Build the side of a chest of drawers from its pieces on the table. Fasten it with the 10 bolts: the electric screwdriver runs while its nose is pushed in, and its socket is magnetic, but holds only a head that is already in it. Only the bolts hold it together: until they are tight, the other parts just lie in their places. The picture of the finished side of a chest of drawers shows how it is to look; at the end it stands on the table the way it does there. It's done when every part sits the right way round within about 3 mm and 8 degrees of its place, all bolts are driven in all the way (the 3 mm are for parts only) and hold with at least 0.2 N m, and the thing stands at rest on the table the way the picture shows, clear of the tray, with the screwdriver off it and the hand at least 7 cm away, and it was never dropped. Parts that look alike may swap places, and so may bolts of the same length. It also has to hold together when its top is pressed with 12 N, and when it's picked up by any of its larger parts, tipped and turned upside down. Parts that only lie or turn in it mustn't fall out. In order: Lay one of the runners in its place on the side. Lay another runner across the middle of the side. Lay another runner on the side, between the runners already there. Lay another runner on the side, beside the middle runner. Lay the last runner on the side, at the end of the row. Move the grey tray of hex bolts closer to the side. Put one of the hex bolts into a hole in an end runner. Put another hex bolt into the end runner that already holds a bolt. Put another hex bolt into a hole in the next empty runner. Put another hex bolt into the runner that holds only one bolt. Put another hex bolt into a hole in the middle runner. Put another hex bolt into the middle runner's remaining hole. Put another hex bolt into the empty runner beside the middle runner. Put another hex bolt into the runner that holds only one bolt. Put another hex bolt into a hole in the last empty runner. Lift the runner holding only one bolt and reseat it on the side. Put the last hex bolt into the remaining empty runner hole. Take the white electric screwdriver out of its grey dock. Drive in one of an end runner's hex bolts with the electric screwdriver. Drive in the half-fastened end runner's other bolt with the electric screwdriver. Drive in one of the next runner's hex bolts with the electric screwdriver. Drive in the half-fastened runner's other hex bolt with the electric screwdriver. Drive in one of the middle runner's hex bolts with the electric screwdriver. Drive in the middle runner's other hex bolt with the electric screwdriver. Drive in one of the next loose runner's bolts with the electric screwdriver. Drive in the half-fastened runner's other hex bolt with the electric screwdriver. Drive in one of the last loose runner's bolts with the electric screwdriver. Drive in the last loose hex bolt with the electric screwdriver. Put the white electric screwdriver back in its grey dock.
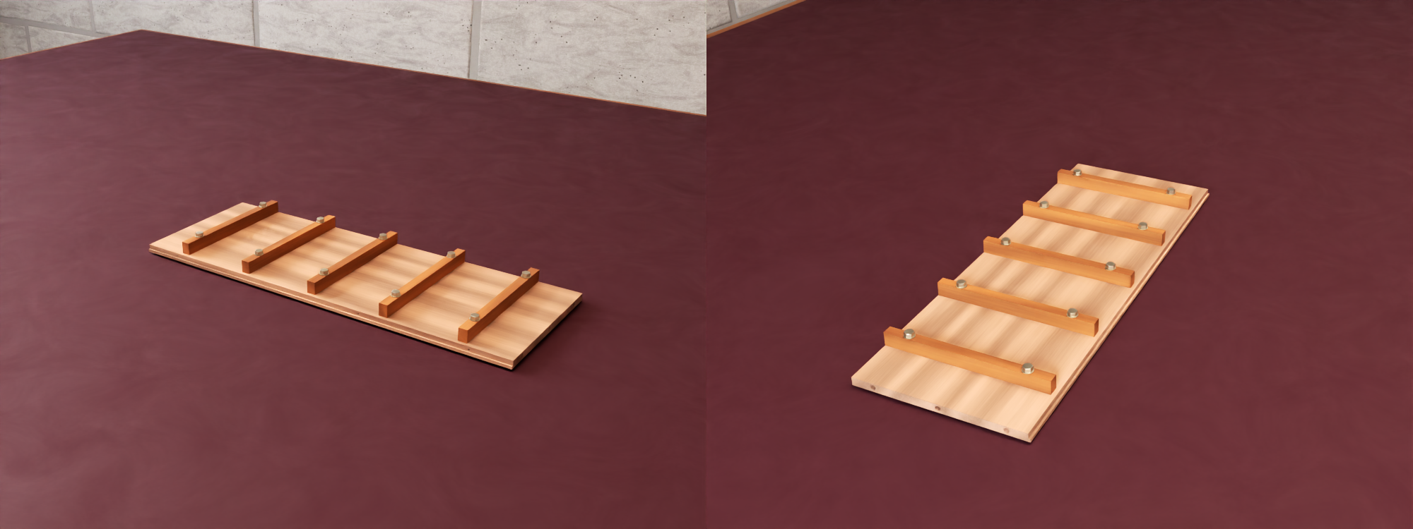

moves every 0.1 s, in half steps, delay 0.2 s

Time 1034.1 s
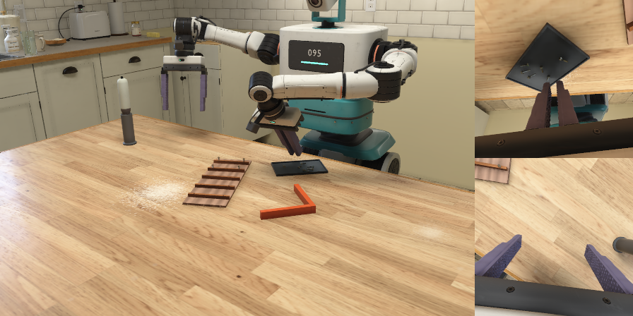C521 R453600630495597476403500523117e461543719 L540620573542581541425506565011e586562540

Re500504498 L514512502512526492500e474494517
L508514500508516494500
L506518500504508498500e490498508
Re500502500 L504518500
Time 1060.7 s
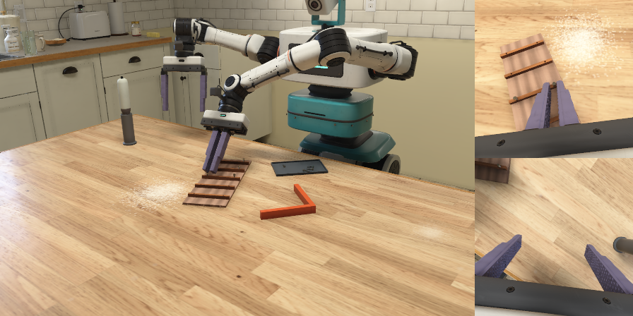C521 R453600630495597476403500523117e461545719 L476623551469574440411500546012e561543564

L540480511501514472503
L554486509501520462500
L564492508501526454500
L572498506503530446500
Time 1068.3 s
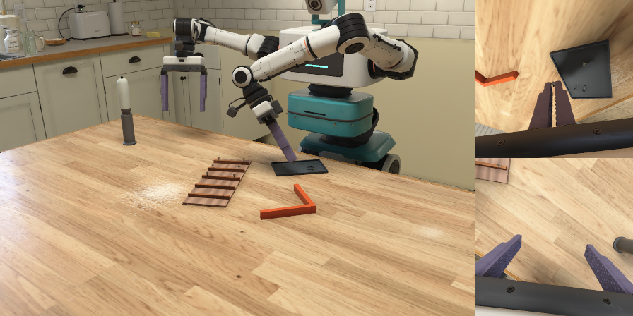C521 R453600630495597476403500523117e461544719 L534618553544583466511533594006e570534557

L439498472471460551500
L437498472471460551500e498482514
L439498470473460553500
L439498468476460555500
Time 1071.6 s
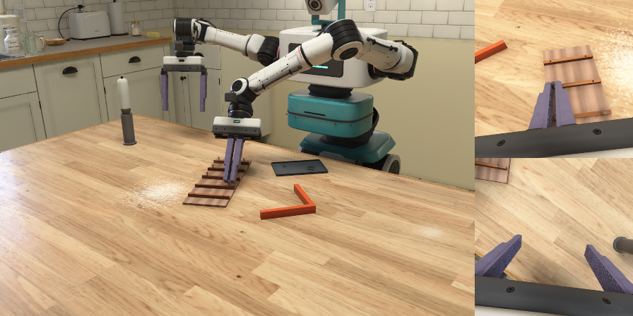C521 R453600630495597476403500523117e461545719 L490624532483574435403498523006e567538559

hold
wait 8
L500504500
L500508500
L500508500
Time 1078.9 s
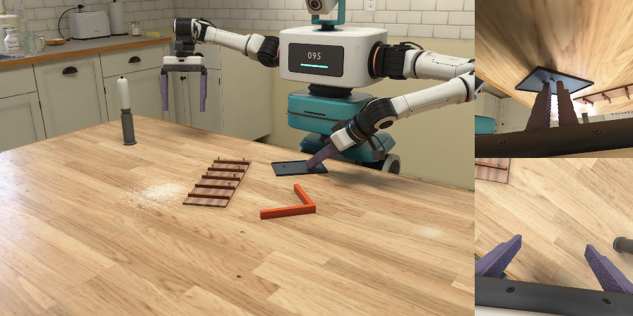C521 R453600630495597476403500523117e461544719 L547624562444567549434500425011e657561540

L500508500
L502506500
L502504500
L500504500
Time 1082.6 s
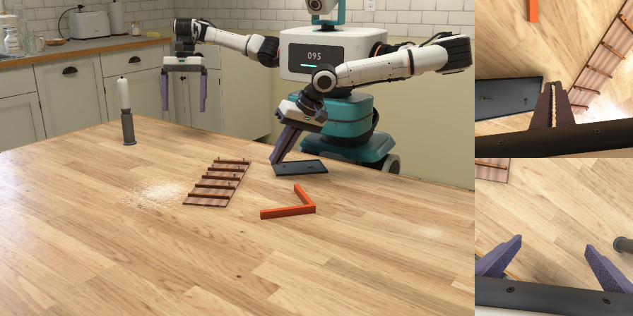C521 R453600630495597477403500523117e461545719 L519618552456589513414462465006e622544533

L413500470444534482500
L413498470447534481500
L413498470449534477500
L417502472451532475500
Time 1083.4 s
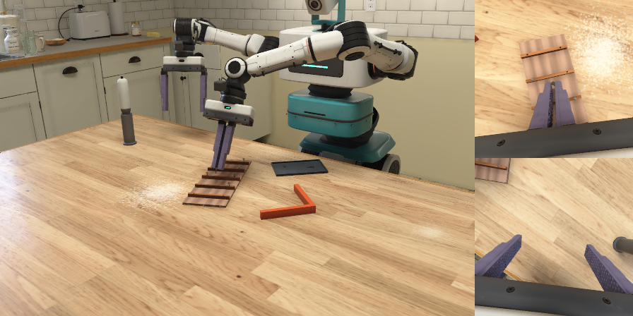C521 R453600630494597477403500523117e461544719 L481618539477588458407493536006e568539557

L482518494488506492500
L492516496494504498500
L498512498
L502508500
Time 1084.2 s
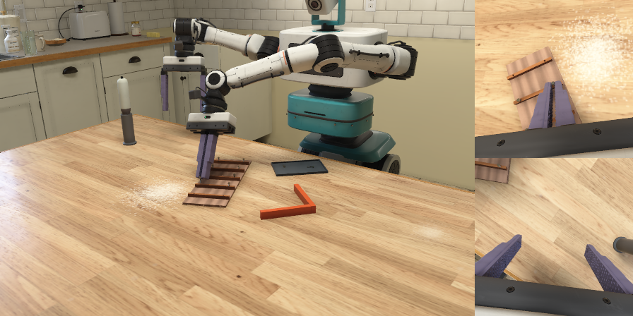C521 R453600630495597476403500523117e461544719 L473622536482582446412511546006e557547568

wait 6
L500502498
L500504498
L500506500
L500506500
L500506500
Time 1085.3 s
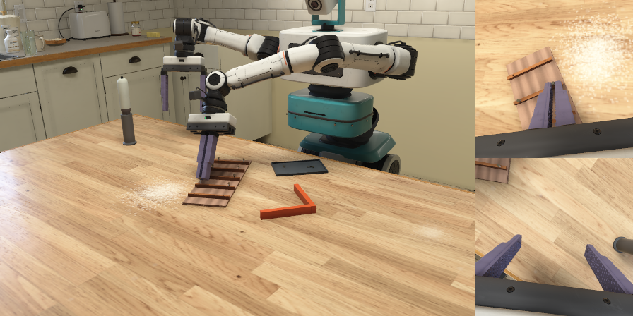C521 R453600630495597476403500523117e461544719 L473623536482582446412511546006e557547568

L500504500
hold
hold
hold
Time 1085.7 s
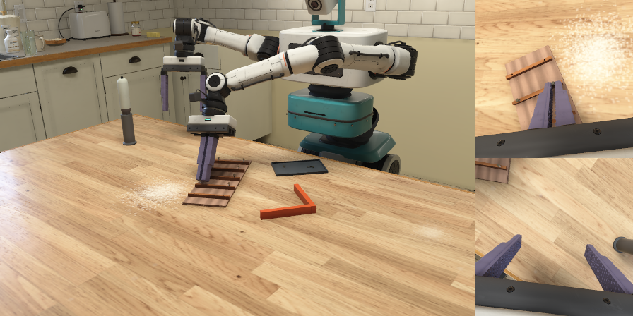C521 R453600630495597476403500523117e461544719 L473624536482582446412511546006e557548568

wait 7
L500504500
L500506500
L500508500
L500508500
L500506500
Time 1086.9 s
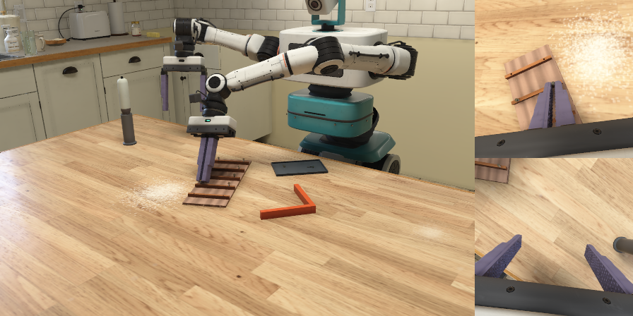C521 R453600630495597476403500523117e461544719 L473625536482582446412511546006e557548568

hold
L500502500
hold
hold
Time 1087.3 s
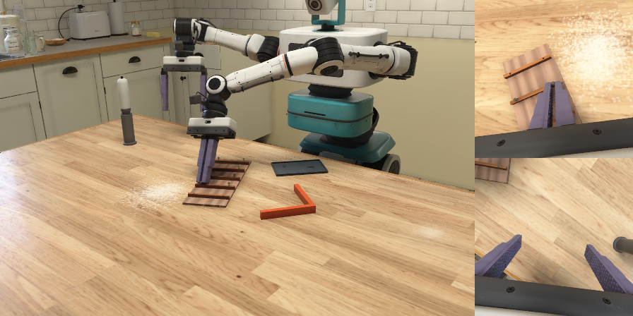C521 R453600630495597476403500523117e461544719 L473626536482582446412511546006e557549568

hold
hold
hold
hold
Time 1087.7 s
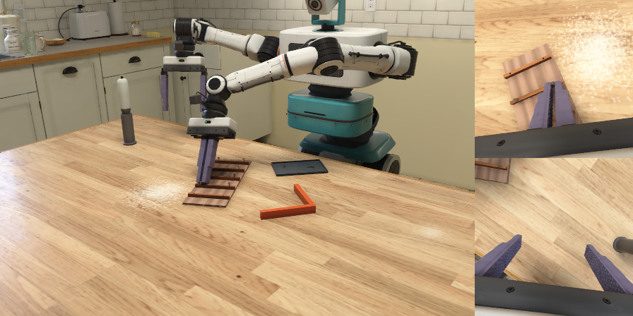C521 R453600630495597476403500523117e461544719 L473626536482582446412511546006e557549568

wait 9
L500502500500500498506
hold
hold
hold
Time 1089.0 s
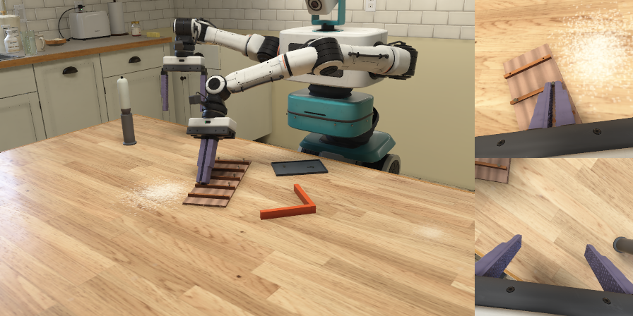C521 R453600630495597476403500523117e461544719 L473626536483582446412511546006e557549568

hold
L500500500
hold
L500496502
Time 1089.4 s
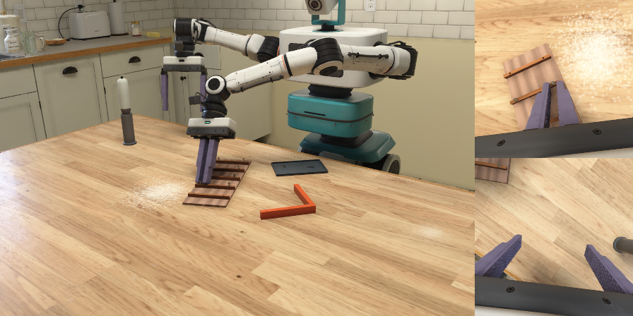C521 R453600630495597476403500523117e461544719 L473626536483582446412512546012e556549568

L502490504
L506482508502502500500
L512476510502504500500
L528476515504512500500
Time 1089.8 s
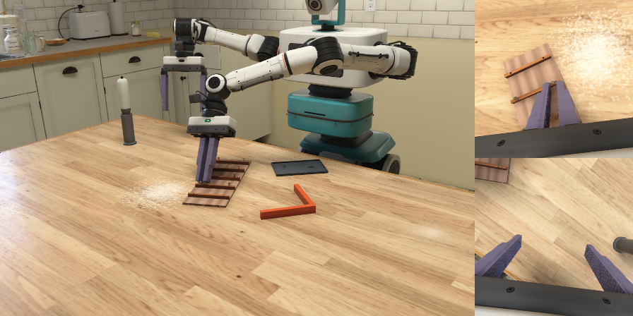C521 R453600630495597476403500523117e461544719 L473624537482582446412511546012e557548568

L543478519508522498503
L559482524512532498500
L573490530514540498500
L587496532516548500500
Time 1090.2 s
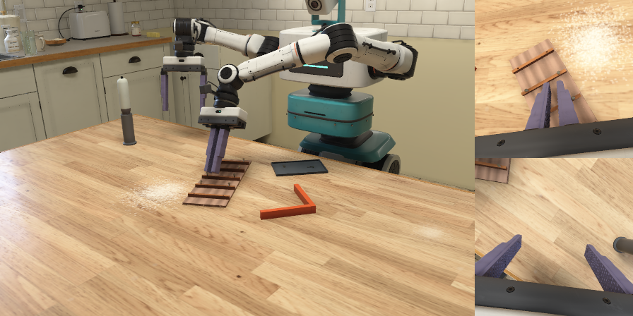C521 R453600630495597476403500523117e461544719 L480619541476584452419510557012e564540561

L595500535516552502496
L599500535512554504500
L599502537510556508500
L601502535508556512506
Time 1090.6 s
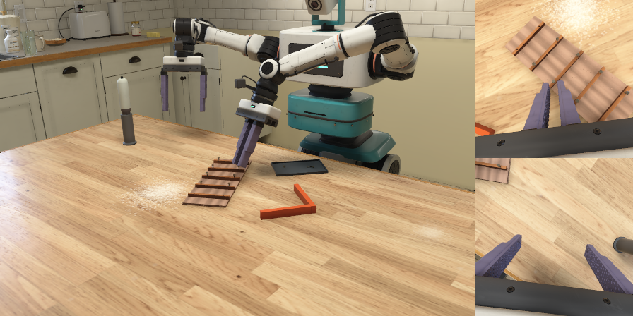C521 R453600630495597476403500523117e461545719 L499618548460588472445501584015e589533545

L601502535506554514500
L599502537504554518500e658540490
L599502537501552522500
L593504535501550524500
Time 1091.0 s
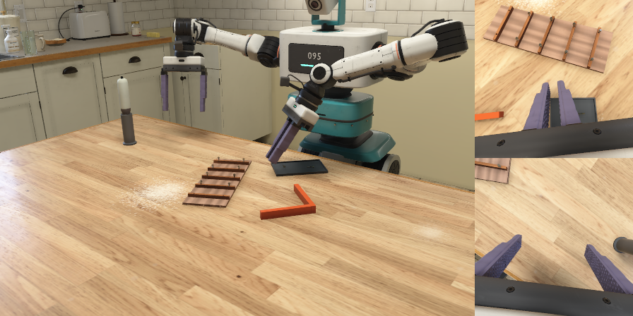C521 R453600630495597476403500523117e461545719 L521618556445583496484495599015e622538535

L585508532499544524500
L569514526497534522500
L553518521498526518500
L534520513498518510500
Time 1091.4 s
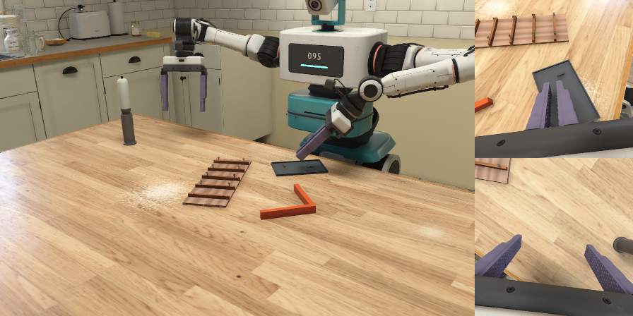C521 R453600630495597476403500523117e461545719 L541619563432572516519496598011e656551541

L520520507500510506500
L508516500500504502500
L502512498e500510500
hold
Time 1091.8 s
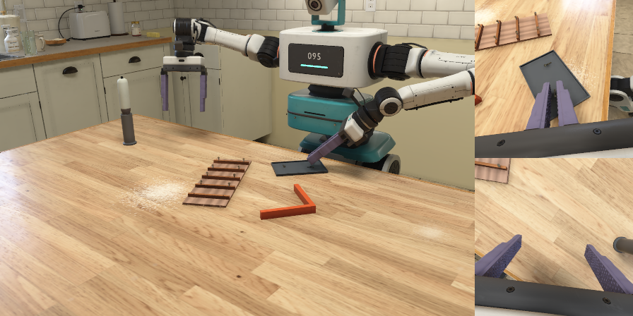C521 R453600630495597476403500523117e461545719 L548623566429566523531500595011e669559548

L500502500
hold
hold
hold
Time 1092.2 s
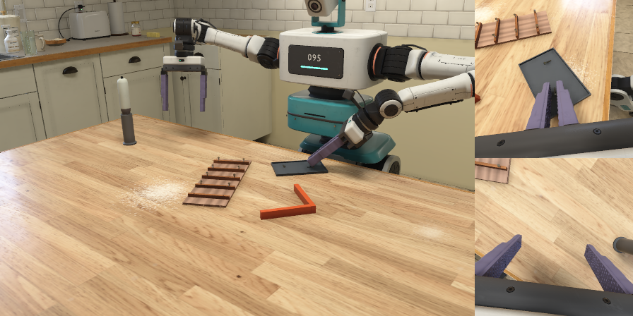C521 R453600630495597476403500523117e461545719 L548624566429567523531500595011e669560548

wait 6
L500500500500502500500
L500502500500512500500
L500504500500516500500
L500506500500510500500
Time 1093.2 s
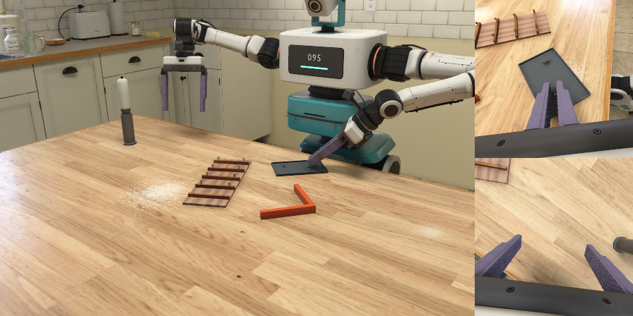C521 R453600630495597476403500523117e461545719 L548625566430567524533500595011e669560547

L500506500500504500500
L500506500500502500500
L500506500500502500500
hold
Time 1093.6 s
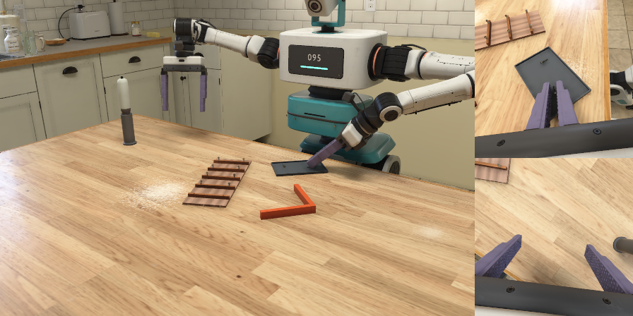C521 R453600630495597476403500523117e461545719 L548626566432567529539500592011e667560546

L500502500
L500502500500500500495
hold
hold
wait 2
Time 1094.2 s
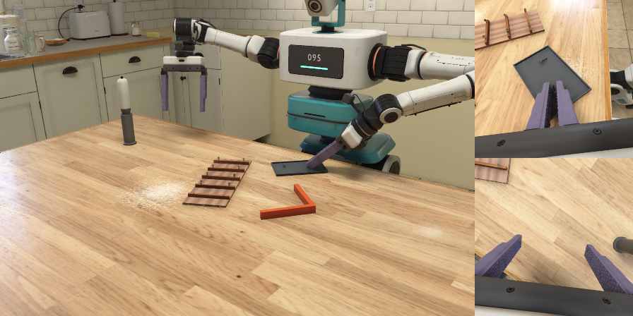C521 R453600630495597476403500523117e461545719 L548627566432567530540500592011e666560546

hold
L500502500
L500502500500500500497
hold
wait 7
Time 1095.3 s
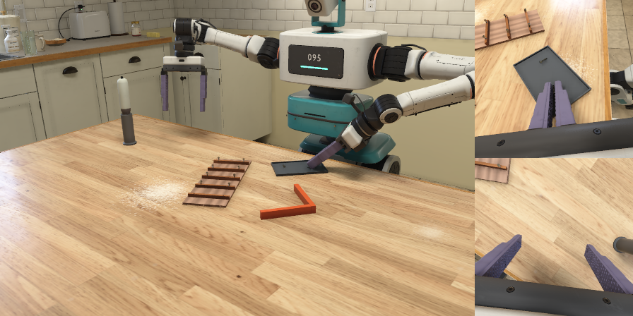C521 R453600630495597476403500523117e461545719 L548627566432567530540500592006e667560546

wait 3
L500500500
L500496500
L498490500
L496482498498500500500
L492476496494502500500
L480474489486508500500
L465476481476512499500
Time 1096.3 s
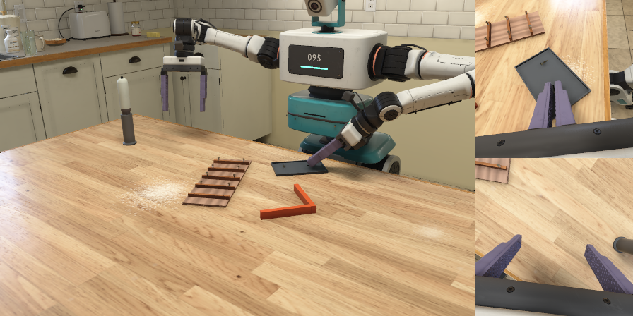C521 R453600630495597476403500523117e461545719 L547624566432567529540500592006e667560546

L449482471464518497500
L433488462454524495500
L419492456446528495500
L411494454442532492500
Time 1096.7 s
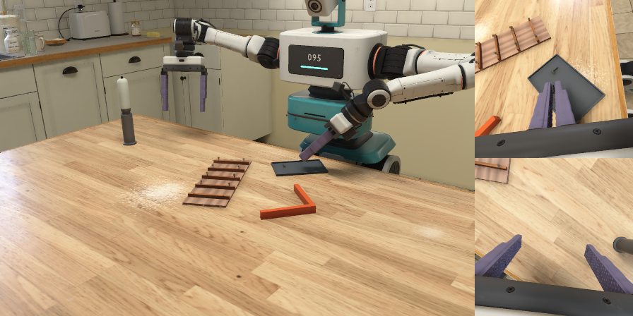C521 R453600630495597476403500523117e461545719 L540619562435573523548516586006e657554541

L409498451442536488500
L409500449442538486500
L411500450442538484500
L411498450444538482500
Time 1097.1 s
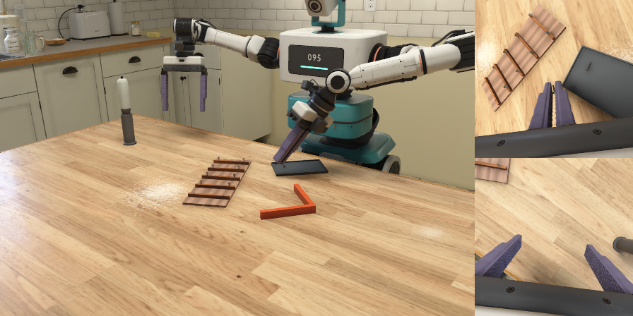C521 R453600630494597477403500523117e461545719 L521618551444583505569543558006e630543534

L409498449447538479500
L409498449447538475500e375482543
L411498450449540473500
L411498450451540471500
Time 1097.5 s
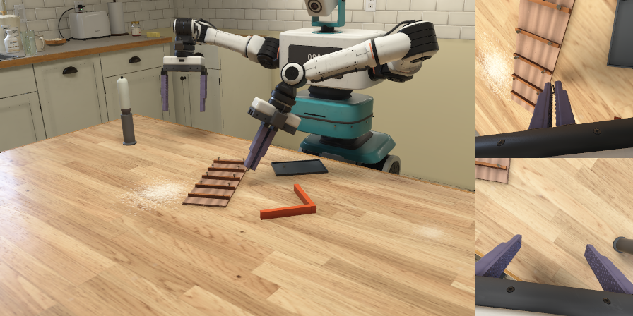C521 R453600630494597477403500523117e461545719 L501618540456588483587547515006e602537538

L415502450453538469500
L421504454457534469500
L435510460467528473500
L451516469475522479500
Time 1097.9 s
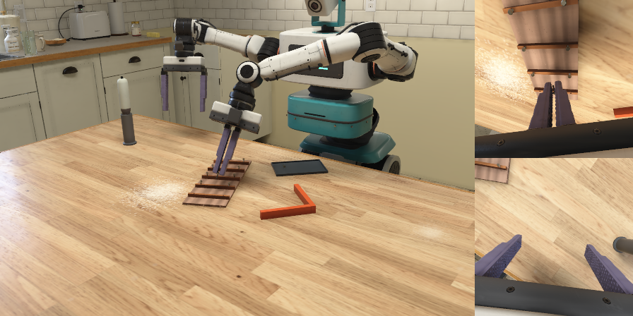C521 R453600630494597477403500523117e461545719 L481617529468587462594523473006e576539551

L469520477482514486500
L482518486488508492500
L494514492
L500510496
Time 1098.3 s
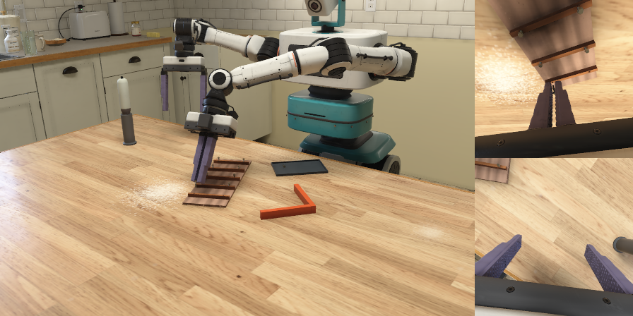C521 R453600630495597477403500523117e461545719 L470620523476584451590500456006e560550563

L500506498
hold
hold
hold
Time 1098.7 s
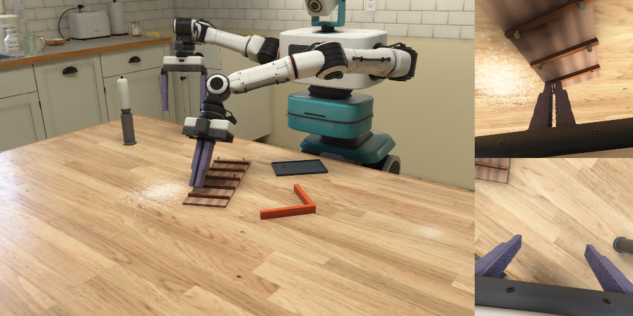C521 R453600630495597476403500523117e461545719 L469622522476583449589497454006e559552565

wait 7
L500504500
L500506498
L500506498
L500506500
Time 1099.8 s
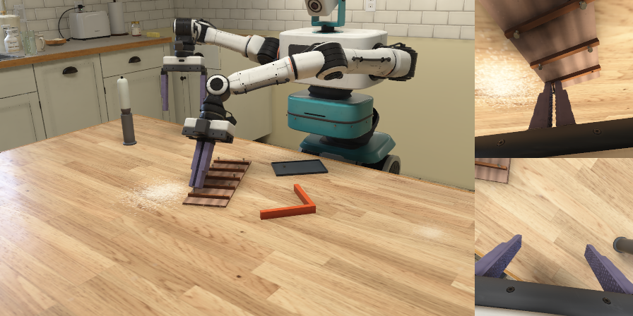C521 R453600630495597476403500523117e461545719 L469623522476583449589497455006e559552564

hold
L500504500
hold
hold
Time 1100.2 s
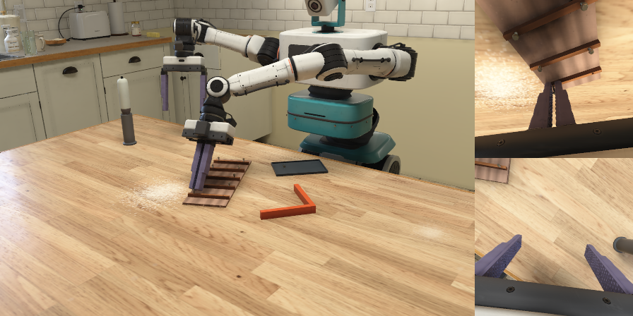C521 R453600630495597476403500523117e461545719 L469624522476583449589497454006e559553564

hold
hold
hold
hold
